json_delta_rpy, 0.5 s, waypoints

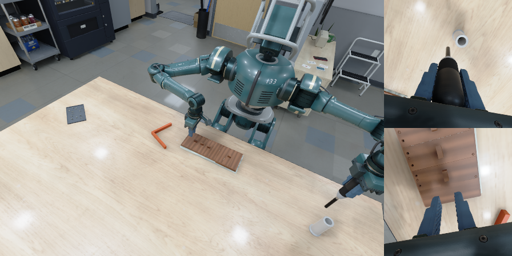R 313 -196 835, 0 -1 -100, 100 3 0, 22. L 411 441 1035, 0 0 -100, 96 27 0, 33. Base. Camera 979 103 1612, -64 -29 -71, -49 87 9

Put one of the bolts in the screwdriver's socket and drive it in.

{"right": {"position": {"x": -0.3, "y": -0.5, "z": 0.1}}, "left": {"position": {"x": -0.1, "y": -0.6, "z": 1.3}, "rotation": {"roll": 0.1, "pitch": 0.0, "yaw": 0.0}, "grip": 0.00}, "base": {"forward": -2.6, "left": -51.9, "turn_left": 0.0}}
